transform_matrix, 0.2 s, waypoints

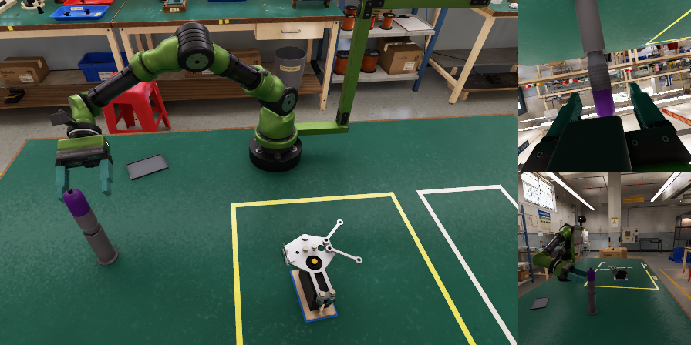R 303 -449 187, 91 12 -41, -13 99 0, 76. Camera 801 -128 683, -73 7 -68, 9 100 0
matrix: -0.403 -0.130 0.906 0.303 -0.048 0.991 0.121 -0.449 -0.914 0.005 -0.405 0.187; gripper: 0.076

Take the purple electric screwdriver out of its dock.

matrix: -0.403 -0.130 0.906 0.303 -0.049 0.991 0.121 -0.450 -0.914 0.005 -0.406 0.188
